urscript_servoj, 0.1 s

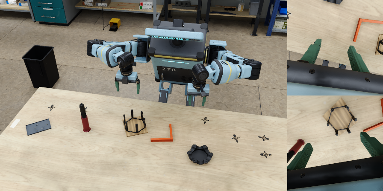R joints 147 48 -95 107 111 -99 60, 470 -233 1042, 0 0 -100, 0 100 0, 110. L joints 141 37 -90 100 -72 98 -109, 494 164 1029, -1 -1 -100, 11 -99 1, 62. Torso joints 356. Base. Camera 1745 185 2098, -75 -19 -64, -23 97 -3
servoj([2.5635, 0.8399, -1.6559, 1.8666, 1.9379, -1.7219, 1.0469]) # right
rq_move(0) # right
servoj([2.4528, 0.6400, -1.5747, 1.7530, -1.2568, 1.7148, -1.8984]) # left
rq_move(112) # left
set_torso([0.356])
set_base([0.000, 0.000, 0.0000])

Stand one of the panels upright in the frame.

servoj([2.5633, 0.8389, -1.6564, 1.8657, 1.9373, -1.7222, 1.0469]) # right
servoj([2.4082, 0.7593, -1.5996, 1.8420, -1.3088, 1.6810, -1.9051]) # left
